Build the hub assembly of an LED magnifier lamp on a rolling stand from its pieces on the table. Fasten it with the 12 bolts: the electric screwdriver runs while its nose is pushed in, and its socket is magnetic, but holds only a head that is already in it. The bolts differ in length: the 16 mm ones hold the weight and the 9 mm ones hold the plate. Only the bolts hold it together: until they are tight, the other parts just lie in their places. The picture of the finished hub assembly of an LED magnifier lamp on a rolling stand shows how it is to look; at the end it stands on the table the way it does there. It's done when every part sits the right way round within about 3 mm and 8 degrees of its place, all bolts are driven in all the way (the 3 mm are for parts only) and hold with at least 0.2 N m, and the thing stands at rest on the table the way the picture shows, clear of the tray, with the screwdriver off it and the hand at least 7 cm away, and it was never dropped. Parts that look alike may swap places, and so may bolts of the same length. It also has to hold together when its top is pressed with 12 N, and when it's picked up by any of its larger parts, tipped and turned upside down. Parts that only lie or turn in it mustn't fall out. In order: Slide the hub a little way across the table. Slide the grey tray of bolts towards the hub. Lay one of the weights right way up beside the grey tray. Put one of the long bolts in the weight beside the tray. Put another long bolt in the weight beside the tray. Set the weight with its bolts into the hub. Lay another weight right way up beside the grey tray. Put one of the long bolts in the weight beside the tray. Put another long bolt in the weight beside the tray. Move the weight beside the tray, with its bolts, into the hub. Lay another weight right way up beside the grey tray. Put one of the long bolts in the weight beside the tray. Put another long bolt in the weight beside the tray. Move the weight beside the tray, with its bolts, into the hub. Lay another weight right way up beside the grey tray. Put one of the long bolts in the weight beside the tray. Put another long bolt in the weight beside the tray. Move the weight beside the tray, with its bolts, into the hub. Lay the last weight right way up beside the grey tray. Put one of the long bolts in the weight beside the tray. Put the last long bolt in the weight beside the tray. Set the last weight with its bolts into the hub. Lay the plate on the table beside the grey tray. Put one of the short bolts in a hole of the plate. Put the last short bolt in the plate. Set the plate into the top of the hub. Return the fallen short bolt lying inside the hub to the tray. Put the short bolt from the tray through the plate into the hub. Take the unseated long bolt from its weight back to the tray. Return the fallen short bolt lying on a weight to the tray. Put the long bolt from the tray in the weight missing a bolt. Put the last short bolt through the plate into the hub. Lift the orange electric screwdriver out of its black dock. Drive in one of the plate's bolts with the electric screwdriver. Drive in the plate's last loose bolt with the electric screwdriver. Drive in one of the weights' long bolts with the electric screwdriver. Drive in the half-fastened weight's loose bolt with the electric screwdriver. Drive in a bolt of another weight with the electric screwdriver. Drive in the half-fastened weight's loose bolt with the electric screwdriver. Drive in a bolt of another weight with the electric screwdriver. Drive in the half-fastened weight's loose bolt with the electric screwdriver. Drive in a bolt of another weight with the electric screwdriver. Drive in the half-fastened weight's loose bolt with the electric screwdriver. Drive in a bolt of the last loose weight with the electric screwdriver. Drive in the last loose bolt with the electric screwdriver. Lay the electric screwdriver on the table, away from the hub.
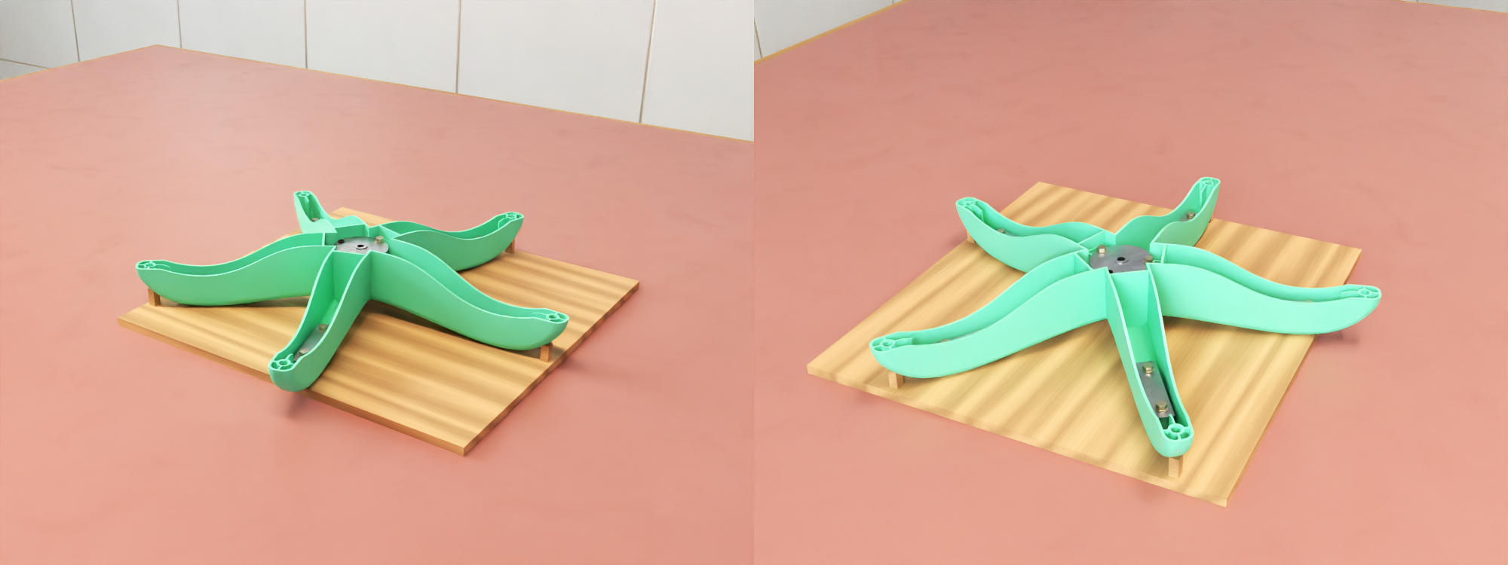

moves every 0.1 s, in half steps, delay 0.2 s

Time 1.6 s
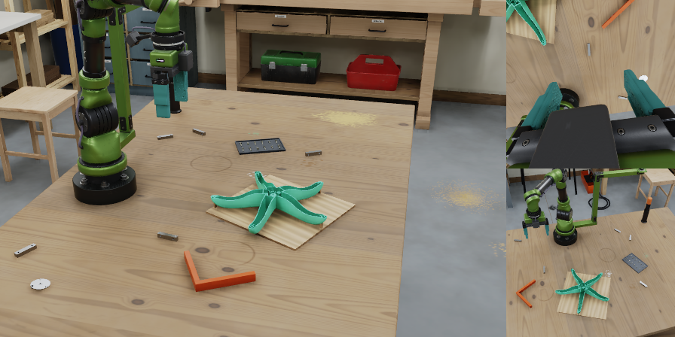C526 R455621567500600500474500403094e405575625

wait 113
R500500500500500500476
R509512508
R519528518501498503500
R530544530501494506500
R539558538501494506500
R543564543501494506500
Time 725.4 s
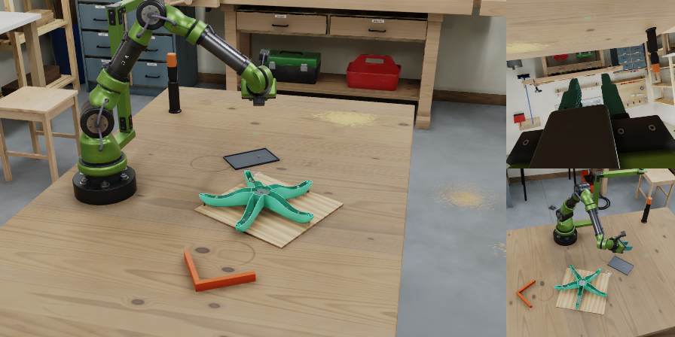C526 R503656687501550587400500500032e437586643

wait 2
R500510500
R500528500
R500550500
R499568502
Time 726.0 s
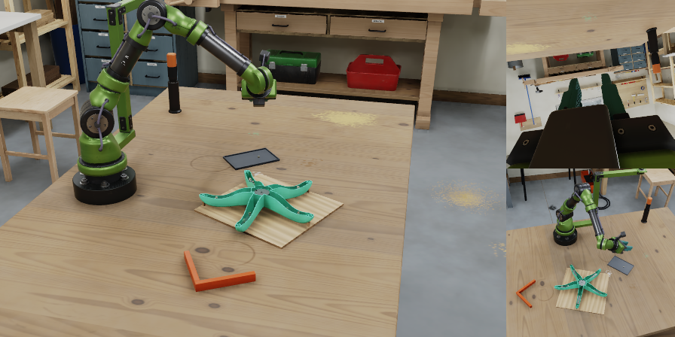C526 R503658687501550587400501500032e438587643

R500578500
R500582500
R500584500
R500580500
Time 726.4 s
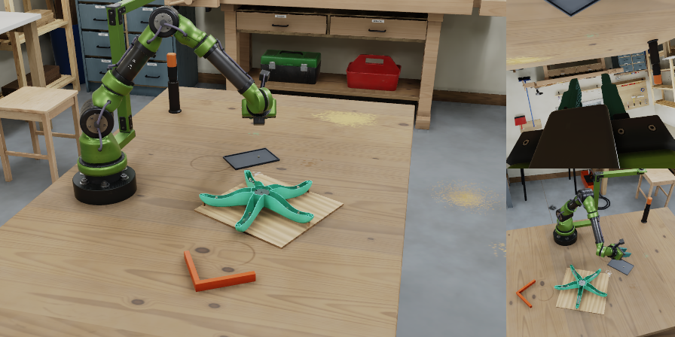C526 R503673687500550587400500500032e444591644

R501572498
R501556498
R500538500
hold
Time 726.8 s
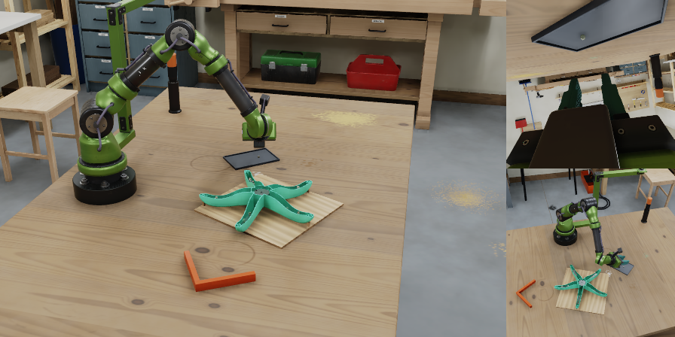C526 R503689687500550587400500500032e453600644

hold
R500500500
hold
Re502498472
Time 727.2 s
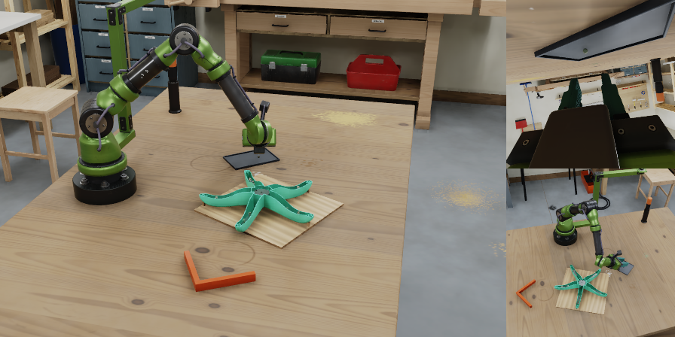C526 R503693687500550587400500500032e455602644

hold
hold
hold
hold
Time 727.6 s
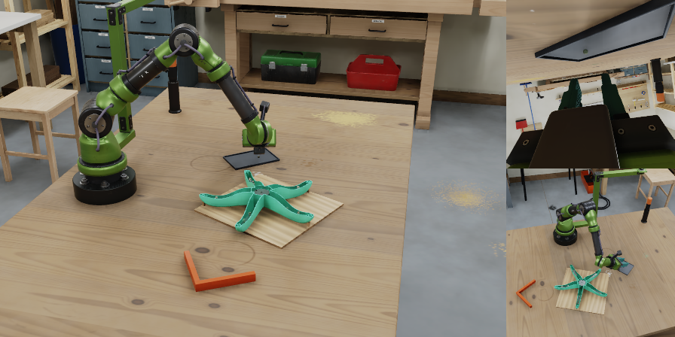C526 R503693687500550586400500500032e456602641

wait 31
R500500500500500500478
R500506500500498500500
R500512500
R500516500
R500518500
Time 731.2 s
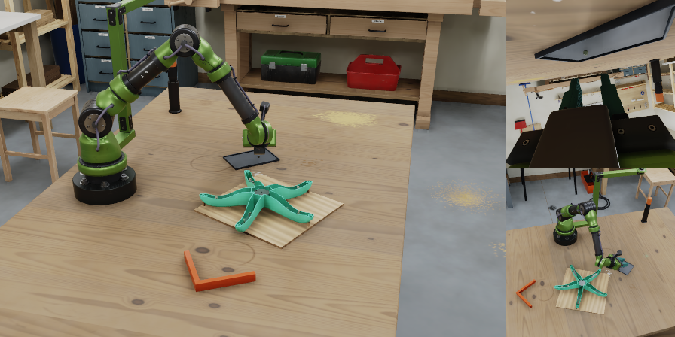C526 R503694687500550586400500499023e456602641

R500518500
R500516500
R501514498
R501514498
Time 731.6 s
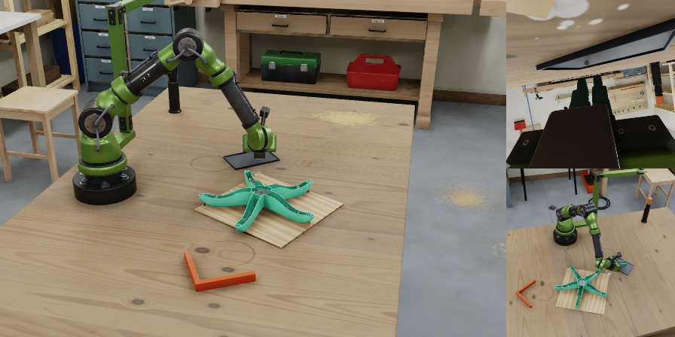C526 R503697687500550587400500499010e458605641

R500512500
R500510500
R500510500
R500508500
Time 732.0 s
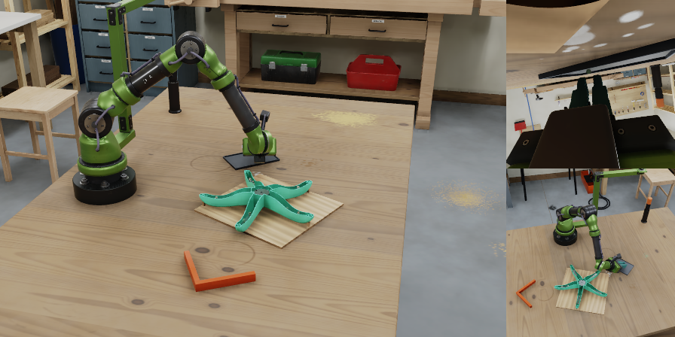C526 R503700687500550586400500499010e460607640

R500506500
R500506500
R500506500
R500502500500500500490
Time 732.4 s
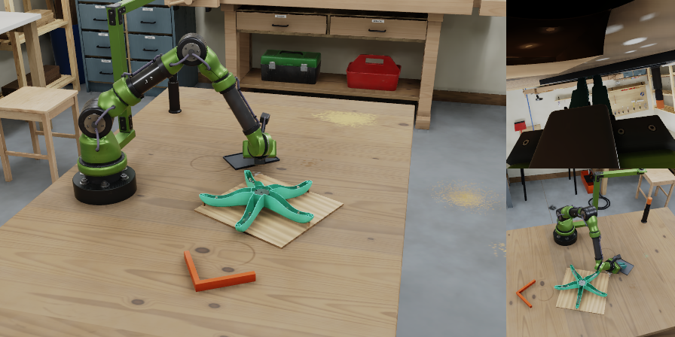C526 R503702687500550586400500499010e460608640

hold
hold
hold
hold
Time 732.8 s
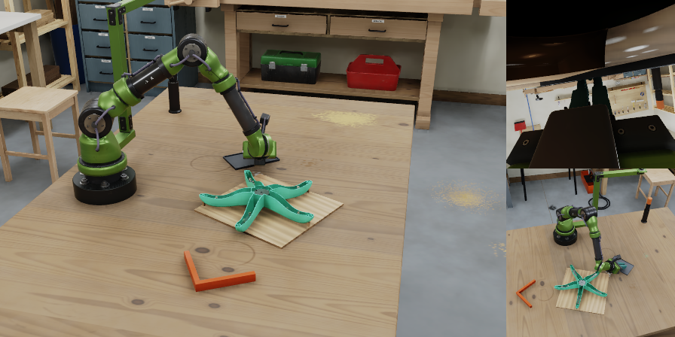C526 R503702687499550587400500499007e461608640

hold
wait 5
Re503502456
hold
hold
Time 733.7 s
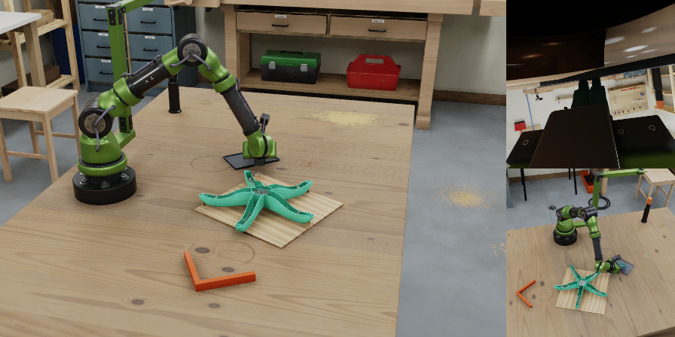C526 R503702687499550587400500499006e461608637

hold
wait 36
R500488500
R500466500
R500444493497500501500
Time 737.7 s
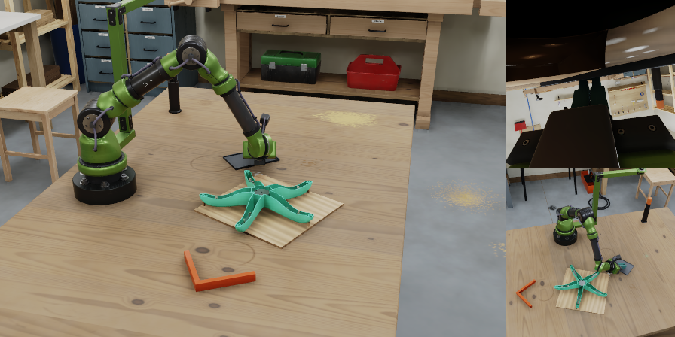C526 R503701687500550587400500499006e460608635

R502432479493502500500
R502426465486504500500
R501426452480506501500
R501436441474508502500
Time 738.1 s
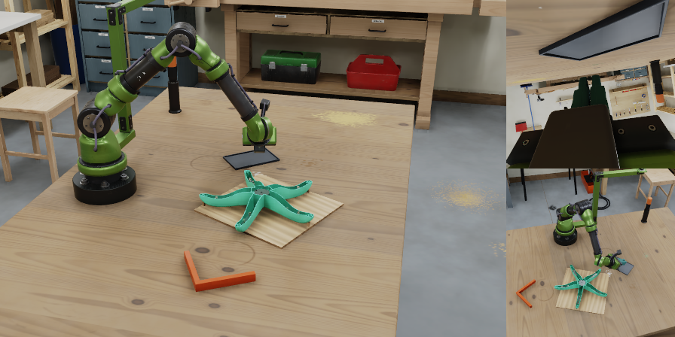C526 R503689684501554584400500501006e454600635

R500454432469508503500
R500472425466510504500
R501488423466510504500
R501498423468510505500
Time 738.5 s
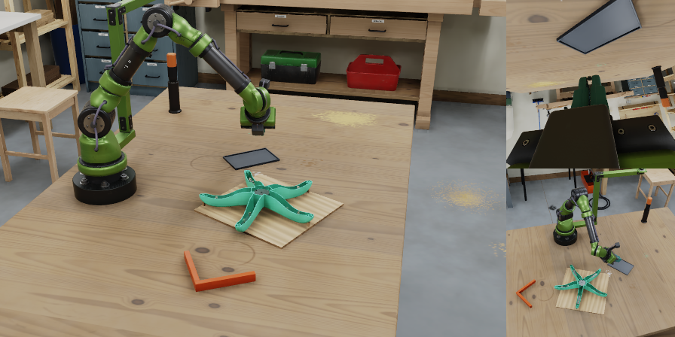C526 R503677668505573569400500508006e439587636

R499502422468510505500
R500504421468510505500
R500504421468510505500
R499504422467510507500
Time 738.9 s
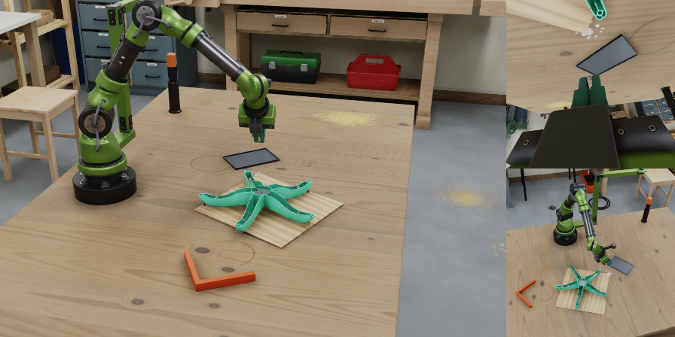C526 R503676653507586551401499515006e436585637

R499504422467510507500
R499504422468510508500
R497504421468510508500
R496508423467510509500
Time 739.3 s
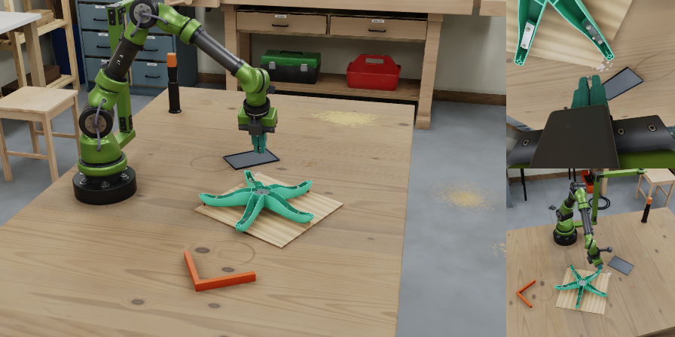C526 R503677633505597525403499524006e435584638

R497510421467510509500
R496520423467510509500
R498530424470510509500
R497536436474510509500
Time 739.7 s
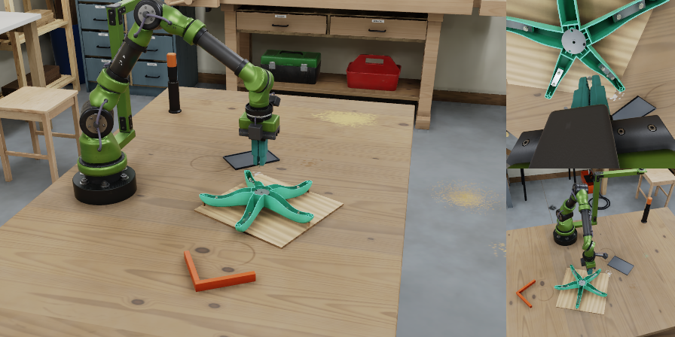C526 R502679618501600504405499531006e437586640

R496534449478508507500
R498522467485504504500
hold
hold
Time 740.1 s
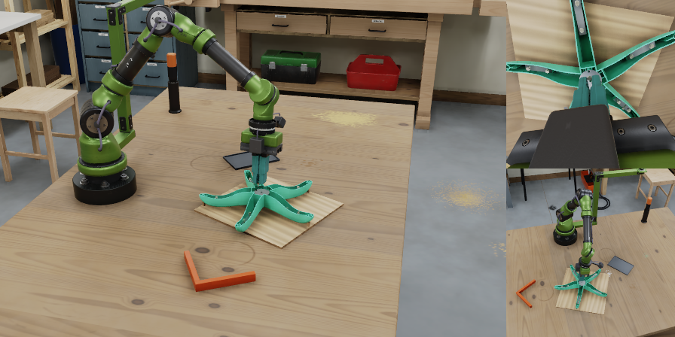C526 R502686605494599486407500537006e444591642

R500500500
Re497496486
hold
hold
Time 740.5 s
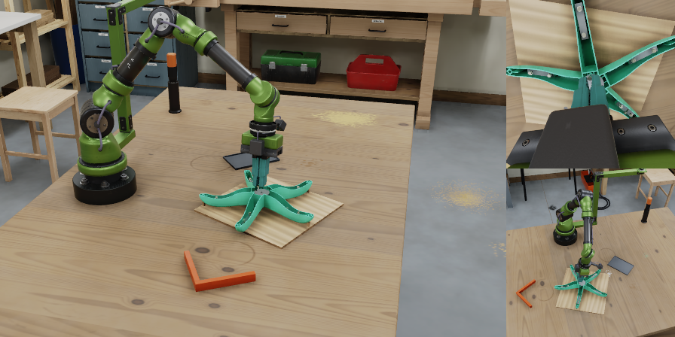C526 R502687604494599484407500537006e445591642

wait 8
R502502501
R503514507
R503526509
R503524507
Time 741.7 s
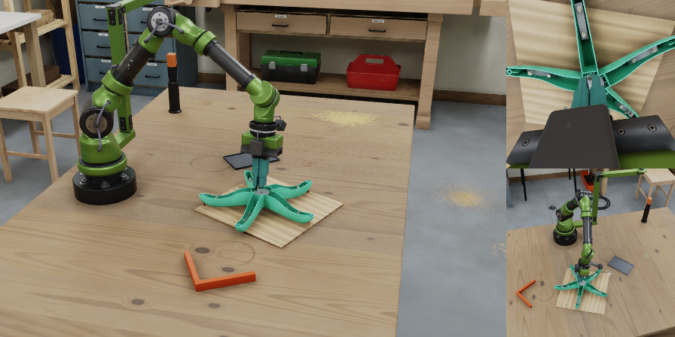C526 R502687604494599485407500537006e445591641

R502516501
R500510500
R500508500
hold
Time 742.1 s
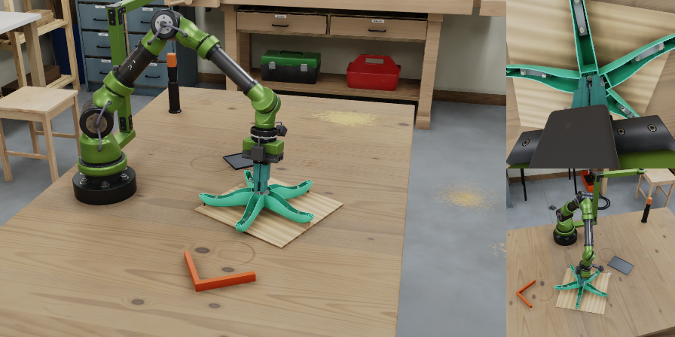C526 R502692605494599485407500537006e447593641

hold
hold
hold
hold
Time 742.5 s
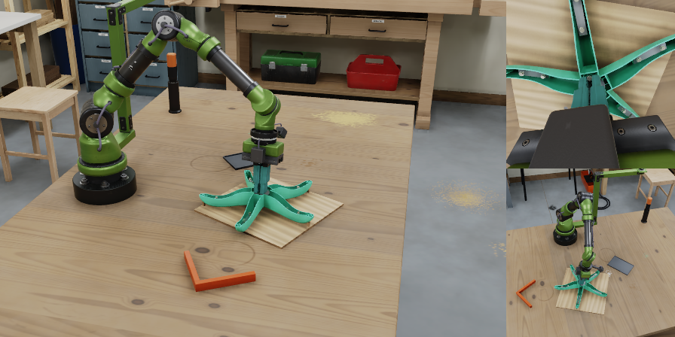C526 R502692605494599485407500537006e447593641

R500500500500500500514
R500500500500500500507
hold
hold
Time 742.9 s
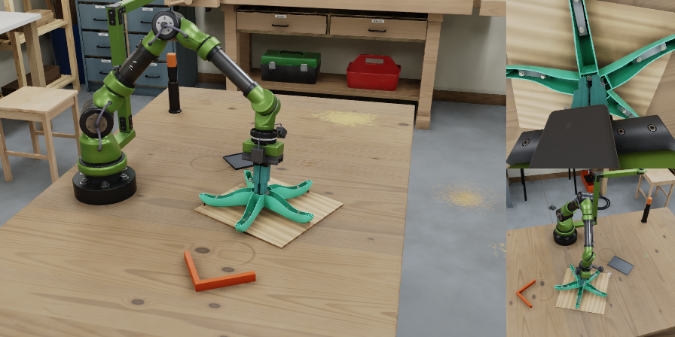C526 R502692605494599485407500537006e447593641

hold
hold
hold
hold
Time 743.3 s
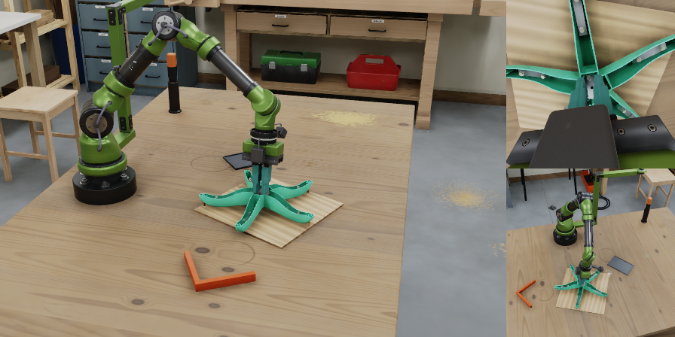C526 R502692605494599485407500537013e447593641

hold
hold
hold
hold
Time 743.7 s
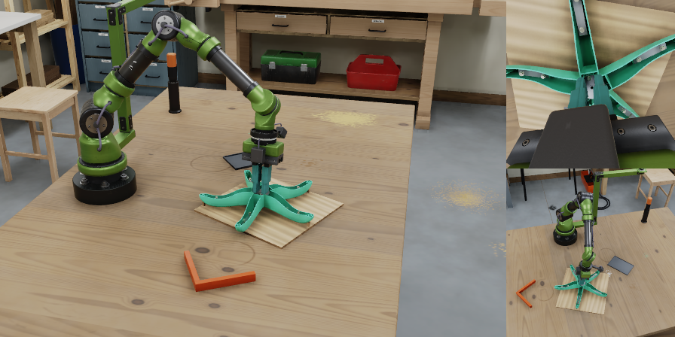C526 R502692605494599485407500537013e447593641

hold
hold
hold
hold
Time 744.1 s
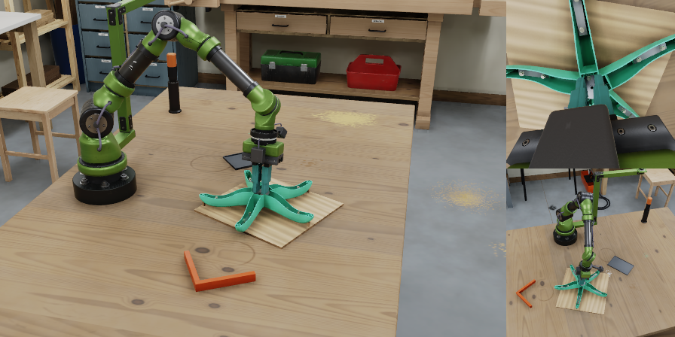C526 R502692605494599485407500537013e447593641

hold
hold
hold
hold
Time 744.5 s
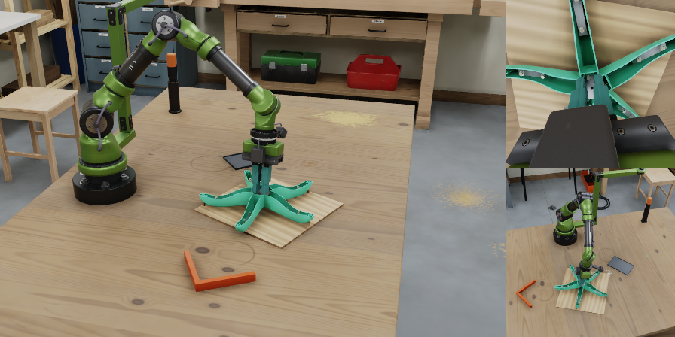C526 R502692605494599485407500537013e447593641

hold
hold
hold
hold
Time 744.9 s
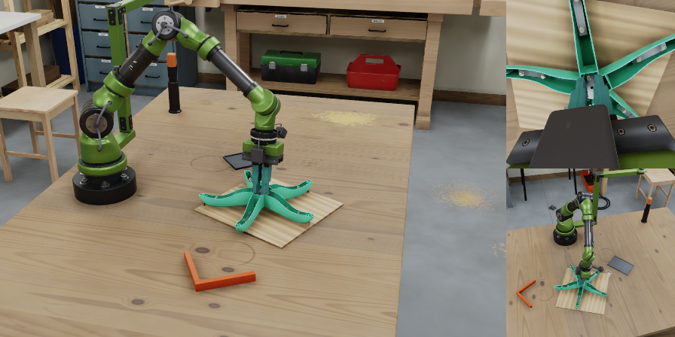C526 R502692605494599485407500537013e447593641

hold
hold
hold
hold
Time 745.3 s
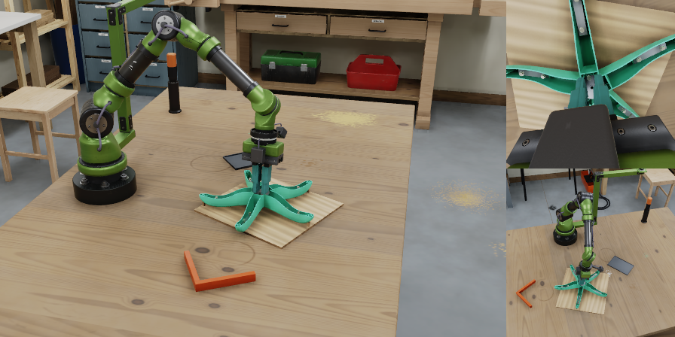C526 R502692605494599485407500537013e447593641

hold
hold
hold
hold
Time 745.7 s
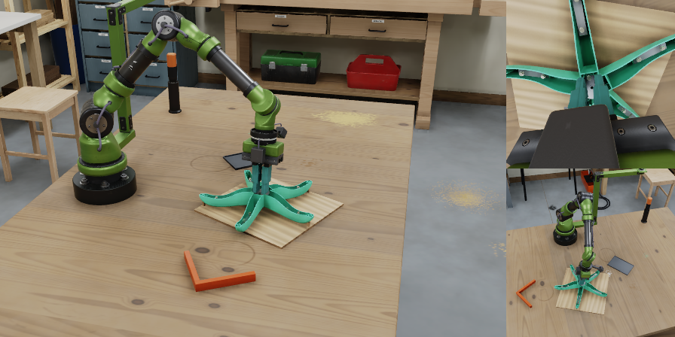C526 R502692605494599485407500537013e447593641

hold
hold
hold
hold
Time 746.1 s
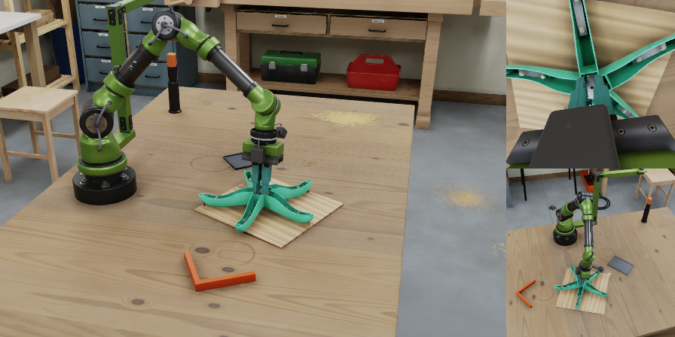C526 R502692605494599485407500537013e447593641

hold
hold
hold
hold
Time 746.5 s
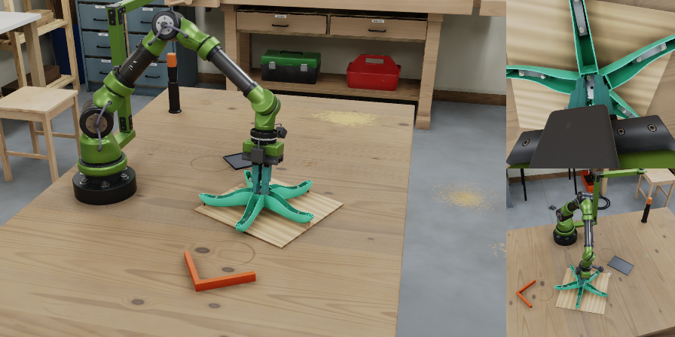C526 R502692605494599485407500537013e447593641

hold
hold
hold
hold
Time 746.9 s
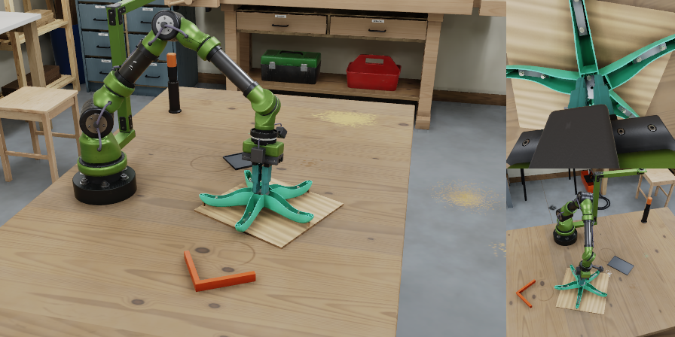C526 R502692605494599485407500537013e447593641

hold
hold
hold
hold
hold
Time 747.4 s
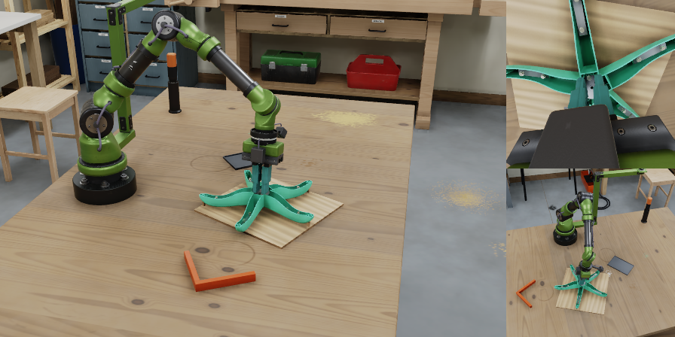C526 R502692605494599485407500537013e447593641

hold
hold
hold
hold
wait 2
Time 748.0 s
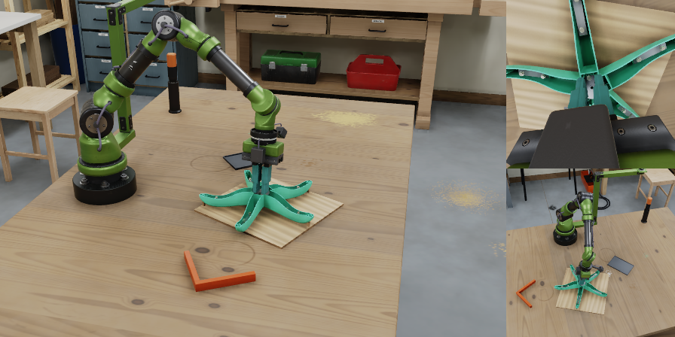C526 R502692605494599485407500537013e447593641

hold
hold
hold
hold
hold
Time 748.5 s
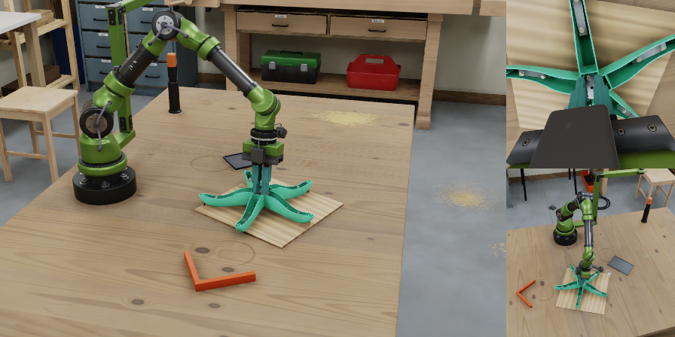C526 R502692605494599485407500537013e447593641

hold
R500498500
R501480503503498499500
R501462503503492499537
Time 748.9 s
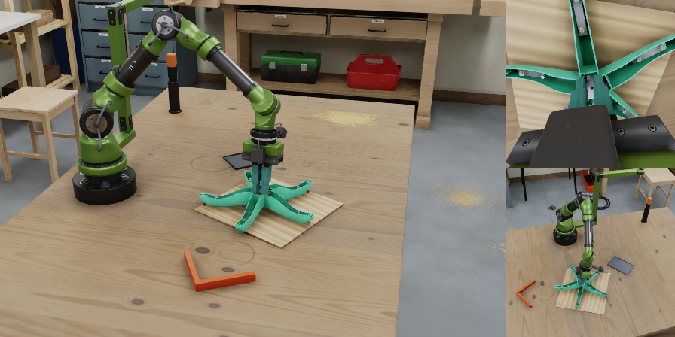C526 R502692605494599485407500537013e447593641

R499466509506482499500
R499484516511472498500
R499496519513468499500
R499498519514466500500
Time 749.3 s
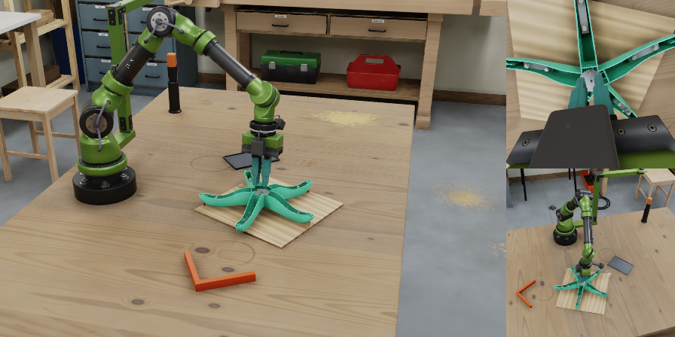C526 R502687606495599487405499531013e444590640

R497498519514466500500
R497498519514466500500
R498500521514466500500
R499500519514466500500
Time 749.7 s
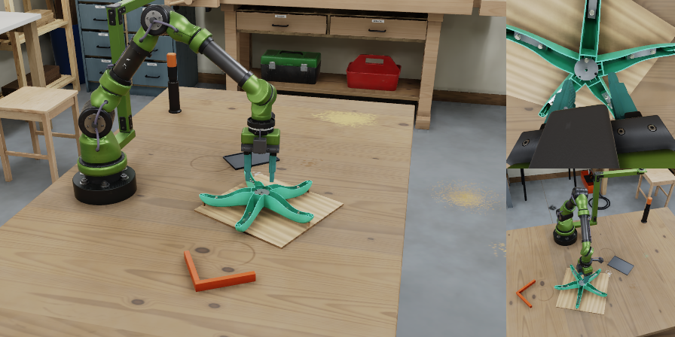C526 R502686610498600496400498505050e441588636

R497498519513466502500
R497498519512466503500
R495500518512468503500
R495500518514468504500
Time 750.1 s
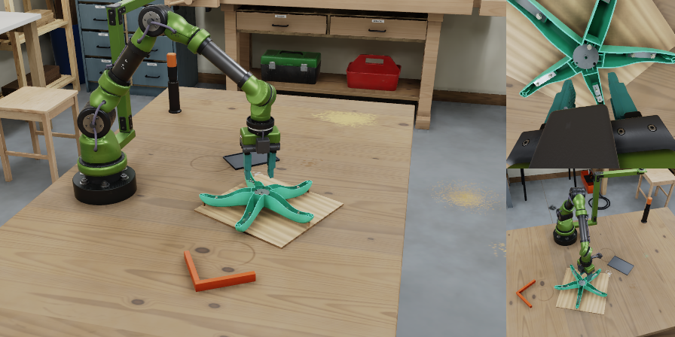C526 R501685615496600507403498476050e441588632

R495500518514466504500
R495500518513466506500
R495500518512466508500
R495498518512466508500
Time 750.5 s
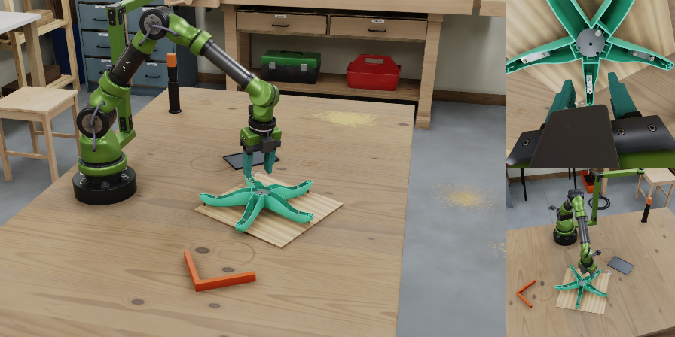C526 R500686619491599515411499455050e442589630

R493498517509466508500
R494500516509466508500
R494500516511466509500
R493500514509468511500
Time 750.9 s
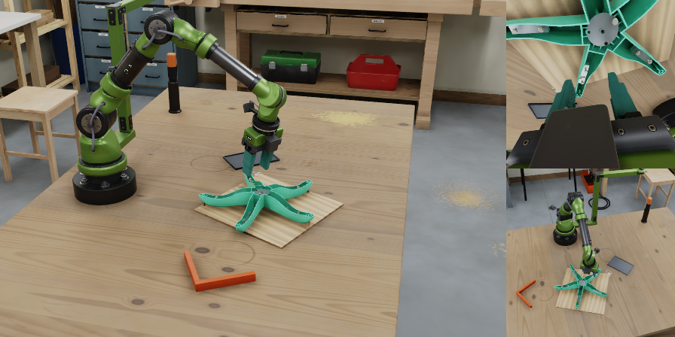C526 R499685623481596519426498433050e445591629

R492500516507468512500
R493498514507466512500
R494500516507466512500
R493502514507466512500
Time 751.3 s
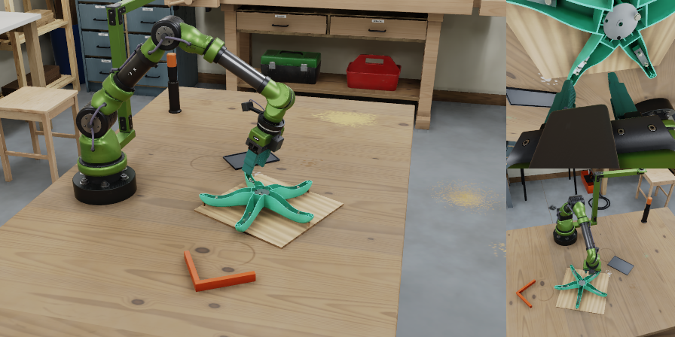C526 R498685626468593519446498416050e449595628

R493502514506466513500
R494504513504466512500
R494506513504466512500
R495506511503466514500
